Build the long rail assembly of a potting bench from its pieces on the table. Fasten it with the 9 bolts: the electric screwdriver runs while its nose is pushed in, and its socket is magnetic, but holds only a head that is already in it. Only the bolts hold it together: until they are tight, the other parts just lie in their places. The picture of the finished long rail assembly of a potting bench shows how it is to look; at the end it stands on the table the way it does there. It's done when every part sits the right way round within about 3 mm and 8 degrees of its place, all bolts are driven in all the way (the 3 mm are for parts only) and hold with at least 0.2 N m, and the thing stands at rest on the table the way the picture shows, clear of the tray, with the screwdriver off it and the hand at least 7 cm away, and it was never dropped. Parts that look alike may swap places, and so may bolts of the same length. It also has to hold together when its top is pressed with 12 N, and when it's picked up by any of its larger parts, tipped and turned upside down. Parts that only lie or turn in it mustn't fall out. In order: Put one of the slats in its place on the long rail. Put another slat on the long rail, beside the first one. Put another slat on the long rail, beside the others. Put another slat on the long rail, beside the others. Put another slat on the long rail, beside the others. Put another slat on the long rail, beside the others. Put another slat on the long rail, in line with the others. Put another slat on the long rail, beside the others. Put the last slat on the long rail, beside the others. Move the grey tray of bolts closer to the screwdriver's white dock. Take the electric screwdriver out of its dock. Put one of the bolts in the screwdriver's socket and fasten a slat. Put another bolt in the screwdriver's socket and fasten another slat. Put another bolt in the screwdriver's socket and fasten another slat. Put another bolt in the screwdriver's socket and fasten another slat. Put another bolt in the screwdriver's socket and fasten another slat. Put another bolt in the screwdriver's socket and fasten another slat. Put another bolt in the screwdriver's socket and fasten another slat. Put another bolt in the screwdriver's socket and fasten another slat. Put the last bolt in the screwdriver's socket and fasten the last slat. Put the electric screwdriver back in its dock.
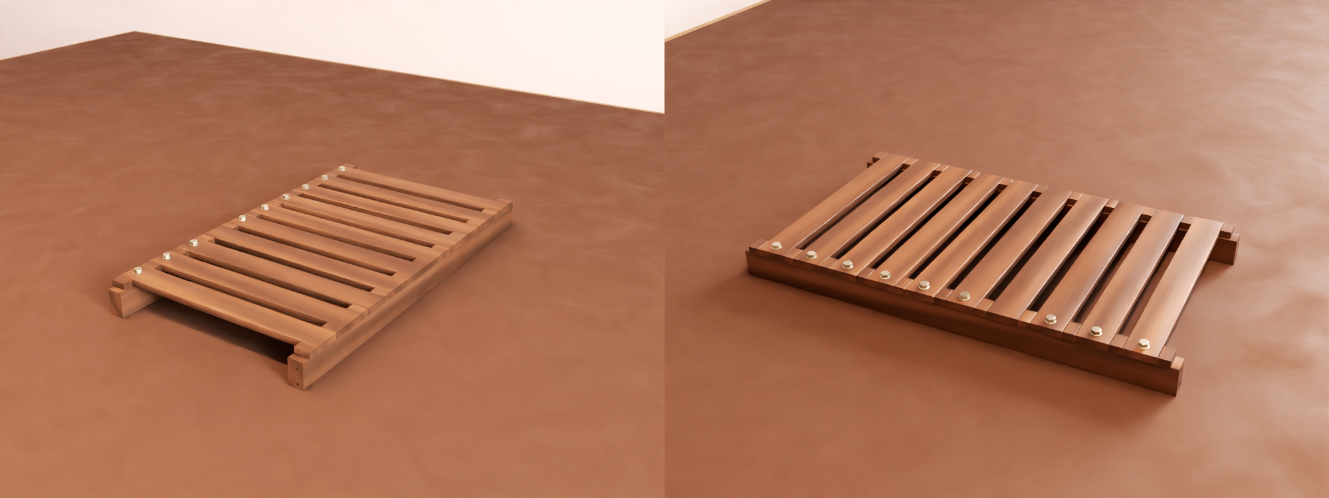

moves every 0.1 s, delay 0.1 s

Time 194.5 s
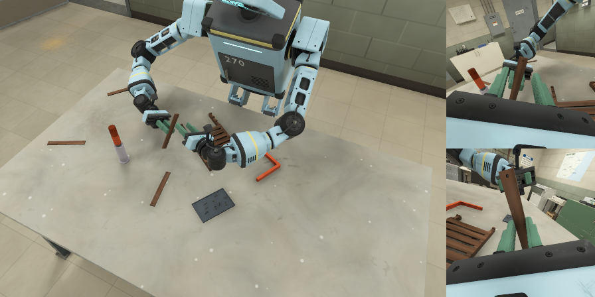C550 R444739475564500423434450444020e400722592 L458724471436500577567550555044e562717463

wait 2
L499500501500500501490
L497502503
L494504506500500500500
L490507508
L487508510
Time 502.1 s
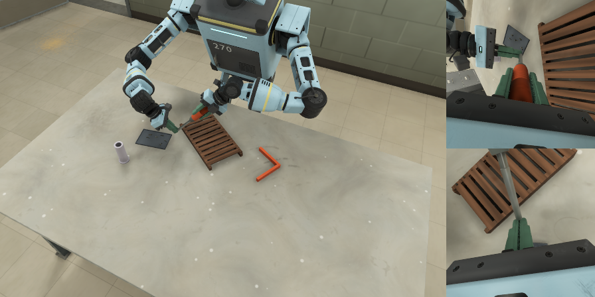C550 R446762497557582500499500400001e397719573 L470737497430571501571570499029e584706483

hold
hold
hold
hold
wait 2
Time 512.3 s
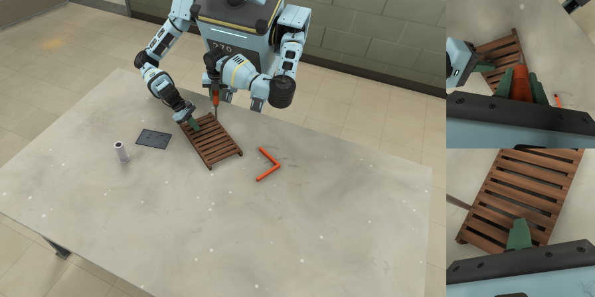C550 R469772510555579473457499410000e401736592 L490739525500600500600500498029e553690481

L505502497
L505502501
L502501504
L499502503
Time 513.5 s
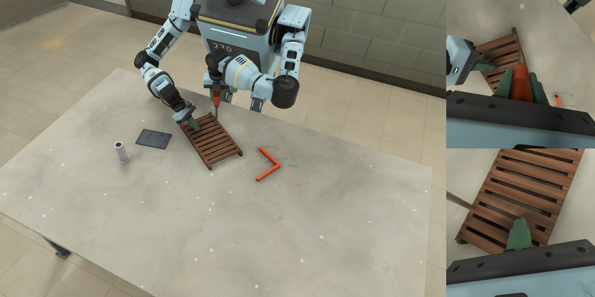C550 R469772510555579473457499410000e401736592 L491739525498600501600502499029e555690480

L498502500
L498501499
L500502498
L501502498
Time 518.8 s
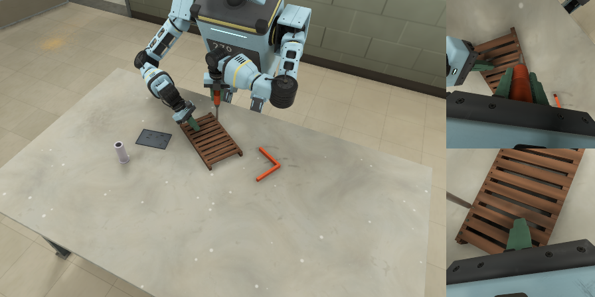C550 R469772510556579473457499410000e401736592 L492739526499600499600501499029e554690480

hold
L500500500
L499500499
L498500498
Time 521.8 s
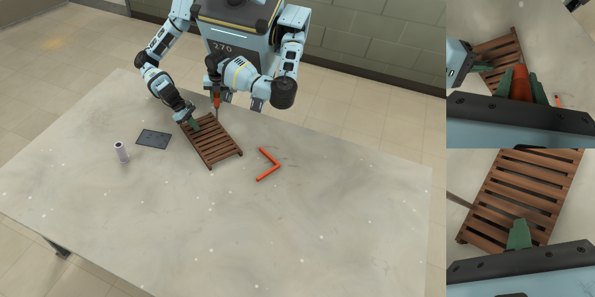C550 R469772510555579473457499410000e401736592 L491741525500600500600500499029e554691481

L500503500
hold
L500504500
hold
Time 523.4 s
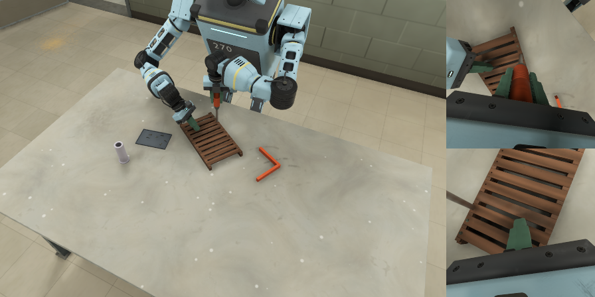C550 R469772510555579473457499410000e401736592 L491742525500600500600500499029e554692481

hold
L499504500
hold
hold
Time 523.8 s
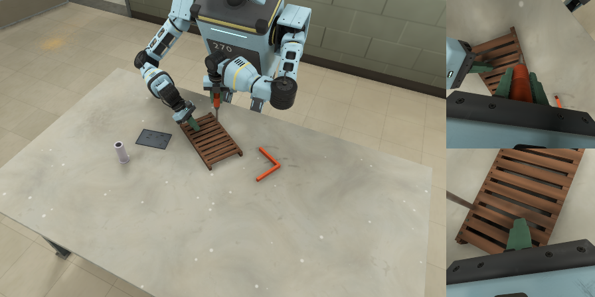C550 R469772510555579473457499410000e401736592 L491742525500600500600500499029e554692481

hold
hold
hold
hold
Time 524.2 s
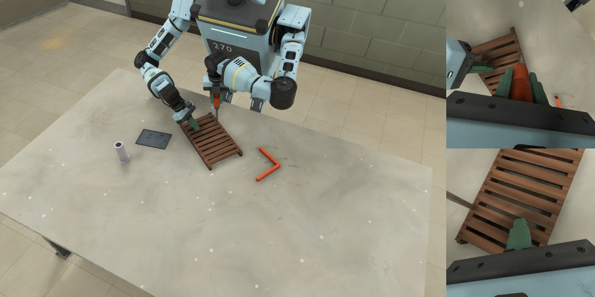C550 R469772510555579473457499410000e401736592 L491742525500600500600500499029e554692481

hold
Le502528505
hold
L500504499
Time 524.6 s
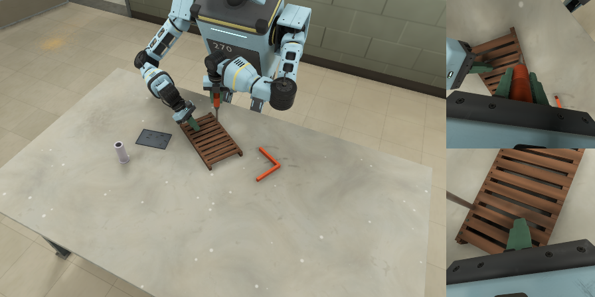C550 R469772510555579473457499410000e401736592 L491742525500600500600500499029e554698482

R500504501
hold
R501505501
hold
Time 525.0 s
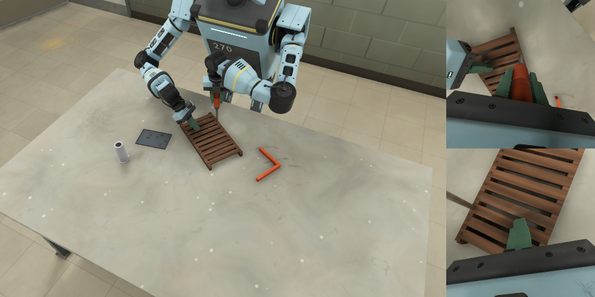C550 R469772510555579473457499410000e401736592 L491742525500600500600500499029e554698482

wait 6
L500502500
L500500500
L500497500
L500493499
R500505501 L500489500e499490498
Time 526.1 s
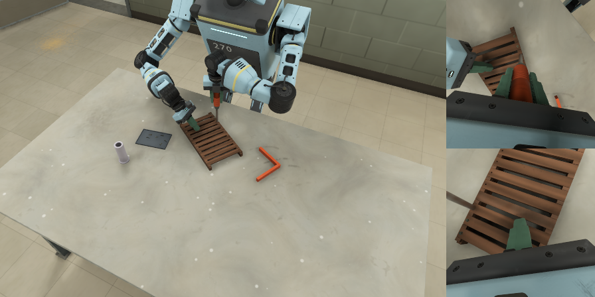C550 R469772510555579473457499410000e401736592 L491741525500600500600500499029e554698482

R500505501501500500514 L500485500
R500501501501499500509 L500486500e498487498
R499497501500499501500 L500488499
R496492500498495503500 L500491499e499489499
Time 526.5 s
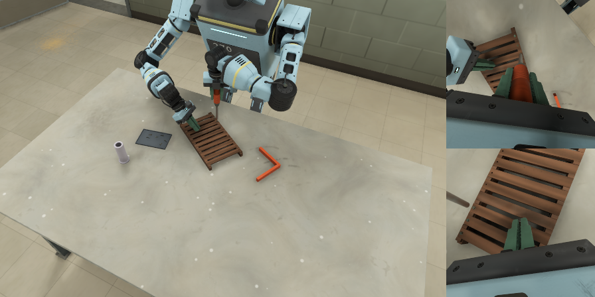C550 R469772510556579473457500410008e401736592 L491736525499600500600501499029e554693481

R493489499495490506500 L500493500e500488498
R488490498491483509500 L500496500e500488499
R483494498488476512500 L500498500e500489499
R479497497486471514500 L499498500
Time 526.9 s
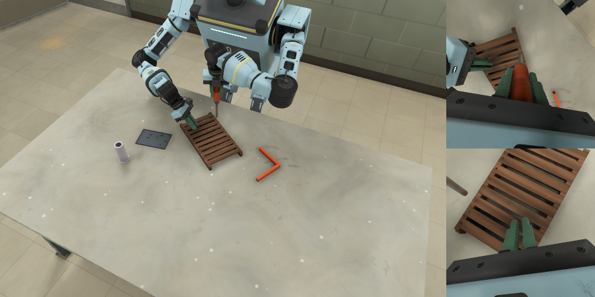C550 R465768509552582475476486404008e397731589 L491733525500600500600500499029e554688480

R477501497485468516500 L500499500
R476502496485467516500 L500498501
R476502497486466515500 L501497501
R477502497487465514500 L500497500
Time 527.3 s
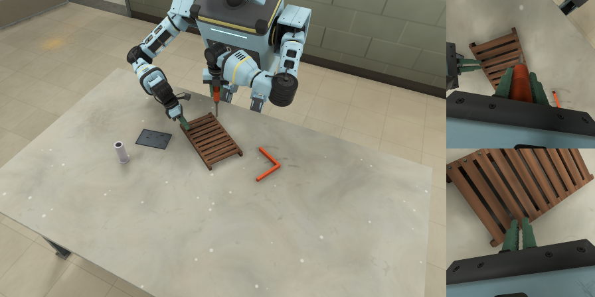C550 R455768508543588480528465411008e394725587 L491733525500600500600500499029e554687480

R477502497488464514500 L500498500
R477502496489464514500 L500498500
R477501497490464514500e494484493 L501498500
R477500498491463513500 L501498500
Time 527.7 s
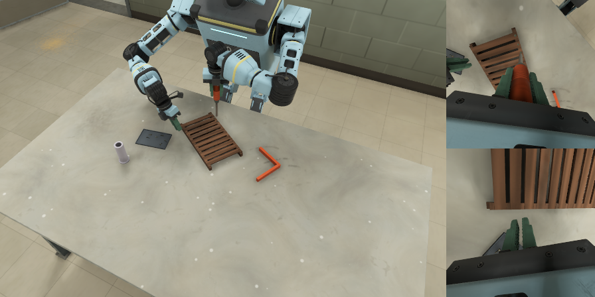C550 R445769506534593485576463446008e391719584 L491732525500600500600500499029e554686480

R477500497491462513500 L500498500
R477502497492462512500 L500498500
R477502497494462511500 L500497500
R477501497495462511500 L499497500
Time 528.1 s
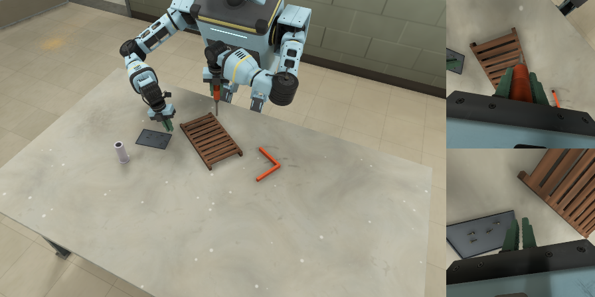C550 R434769505524596489597476501008e390714581 L491731525500600500600500499029e554686480

R477501498496461511500 L499497500
R476501498496461510500
R477501497497461509500e497488493 L500498500
R476501497499461509500 L500498499
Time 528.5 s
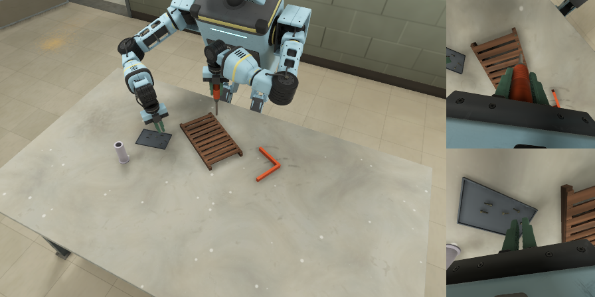C550 R424770504514599494582492556008e389709579 L491730525500600500600500499029e553686480

R476501497500461509500 L500497499
R479500497500465508500
R482500498501470506500 L500498501
R487500499501478504500 L500498501
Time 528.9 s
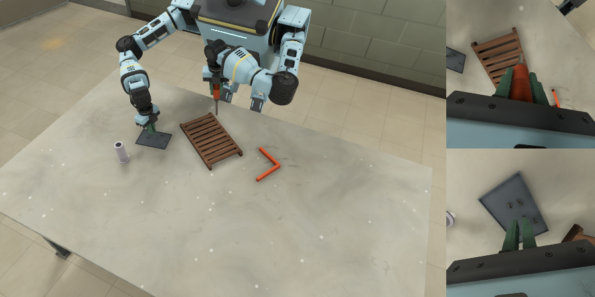C550 R415770503504600499541499591008e389706576 L491730525500600500600500499029e553685480

R492500499500486503500 L500498500
R497500499500493502500
R499500500
hold
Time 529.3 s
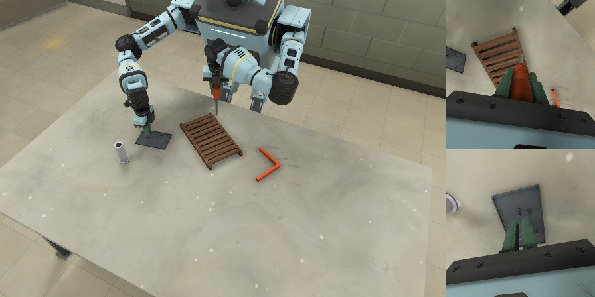C550 R412770502500600500524500597008e389705576 L491729525500600500600500499029e553685480

R500500500500500500500
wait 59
R500501500
R500503500
R500506500
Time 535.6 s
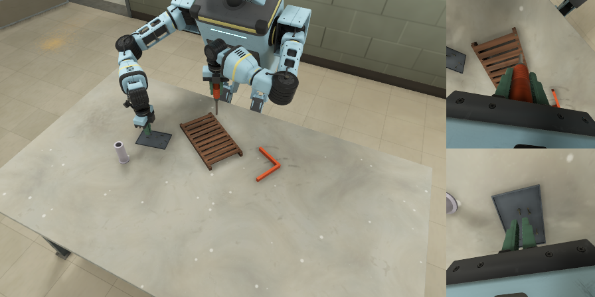C550 R411770502500600500524500597008e389706575 L491729525500600500600500499029e553685480

R500509500500501500500
R499512500500502500500
R499514500500502500500
R500514500e503503499
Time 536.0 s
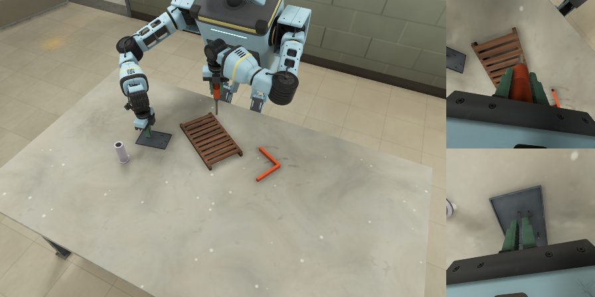C550 R411775502500600500526500597008e390708575 L491729525500600500600500499029e553685480

R500512500
R500508500
R501506501
R500502500
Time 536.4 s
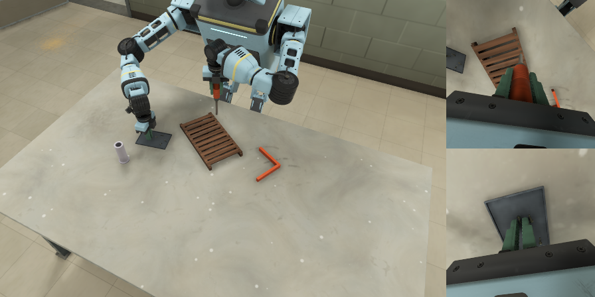C550 R411779502500600500526500597008e391709575 L491729525500600500600500499029e553685480

R500501500
R500501500500500500492
L500499500
hold
hold
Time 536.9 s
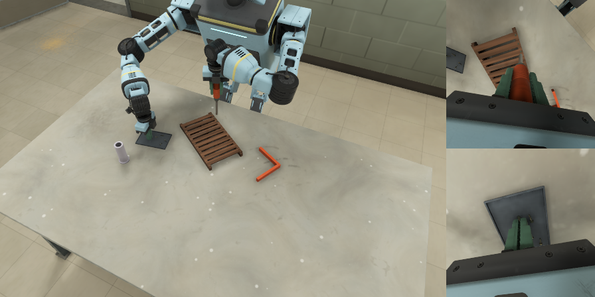C550 R411779502500600500526500597002e391709575 L491729525500600500600500499029e553685480

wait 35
R500500501 L499499499500500501500
R500496501 L498499497499499502500
R500490500500502500500 L497500495498497504500
R502483497501506499500 L494500491497496507500
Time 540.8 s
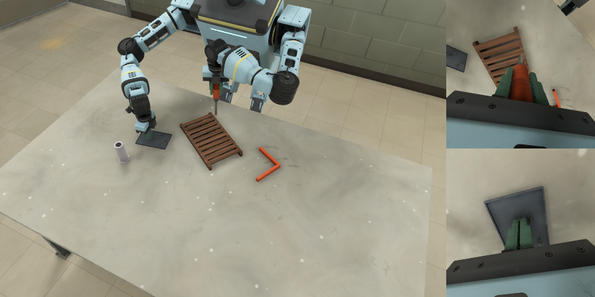C550 R411777502500600500527500596002e390708575 L490729524496600499600504501029e555685480

R505482496502512497500 L491500488497495510500
R509483494503520496500 L489499484496493512500
R512487492505528495500 L488499481496492513500
R515491490507535494500e509500485 L487499481496492514500
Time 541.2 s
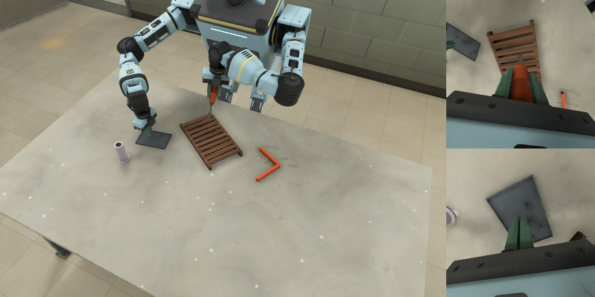C550 R415770500506600504553493584002e392707572 L486729517480598492597521510029e560687479

R516494489508539493500 L487498481496493514500
R517494489509540494500 L488498481496493514500
R517494490511540494500 L488498482497493514500
R517495490513539495500 L488498483497493514500
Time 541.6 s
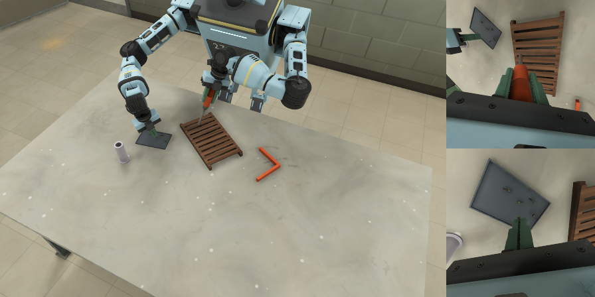C550 R422768495520597510590478538002e397708565 L480729509461591484589541518029e567690479

R516496489514539496500e515499484 L487498482497493515500
R516495489515538496500 L487498482498493515500
R516495489516538497500 L488499482498493514500
R517495489517538498500 L488499482498494514500
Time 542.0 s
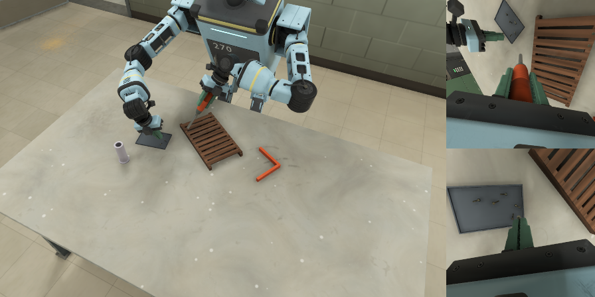C550 R429766491533593517593471477002e404708558 L475728501445580475576560525029e573695479

R517494488519537498500 L489500484499495512500
R517494489520536498500 L490502487499497509500
R516495489520534499500 L490504490499498506500
R514495491519530500500 L491505494500499503500
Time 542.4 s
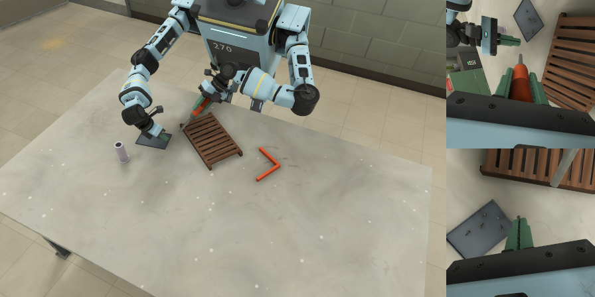C550 R437763486546586522565485426002e413708550 L470729495436571471565570528029e576701481

R512496493516524500500 L493504497
R508497495511517500500 L496504499500500501500
R504498497506510500500 L498503500
R501499498503504500500
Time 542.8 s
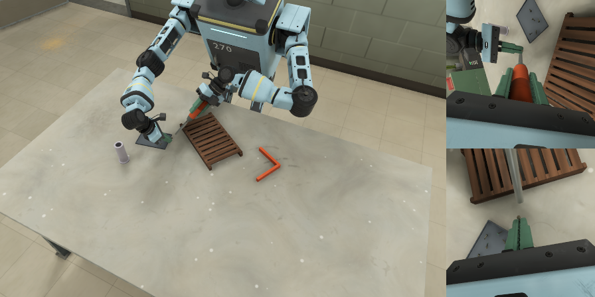C550 R440762483552582524542499409002e418706547 L468731494435570471564571528029e575702481

hold
L500499500
R500500501 Le499496499
hold
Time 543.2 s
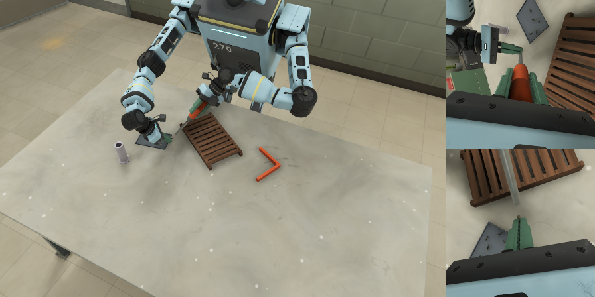C550 R440762483552582524542500409002e419706546 L468731494435570471564571528029e574702481

hold
hold
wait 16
L499501500
L498504500
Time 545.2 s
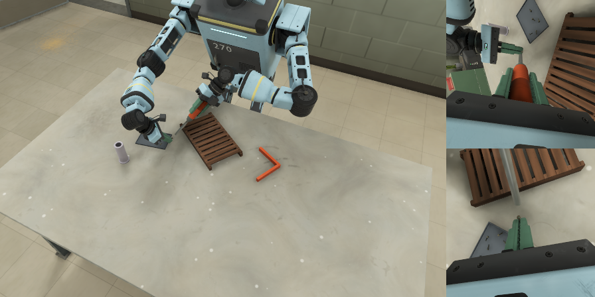C550 R440762483552582524542500409002e419706546 L468731494435570471564571528029e574702481

L495508501
L493510501
L493509500
R500499500 L495506499
